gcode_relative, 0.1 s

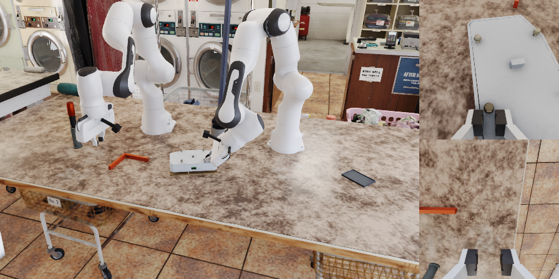R 617 -324 203, 0 0 -100, 100 -2 0, 23. L 405 64 76, 17 -75 -64, -97 -23 1, 12. Camera 1658 477 808, -85 -28 -44, -31 95 0

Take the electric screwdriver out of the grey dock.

T1 G91 G1 X-8.6 Y-10.9 Z4.6 A0.0 B0.0 C-1.1 S56.5
T2 G91 G1 X-0.7 Y4.1 Z9.2
